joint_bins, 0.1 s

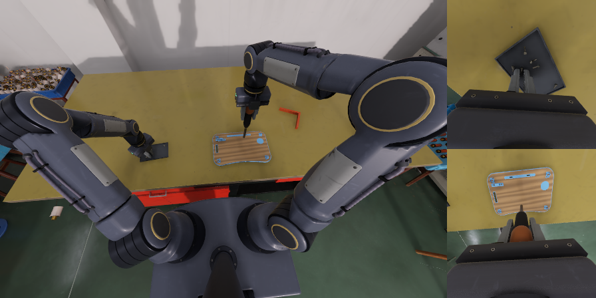R joints -34 21 -19 93 -13 73 21, 443 -139 277, 0 0 -100, 0 -100 0, 34. L joints 18 40 -4 99 -28 37 -121, 455 351 16, 0 -1 -100, 85 -53 0, 8. Torso joints 480. Base. Camera 40 -5 718, 51 -5 -86, -9 -100 0

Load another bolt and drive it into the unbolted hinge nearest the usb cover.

128 128 128 128 128 128 128 56 128 129 128 128 128 127 128 25 128 128 128 128
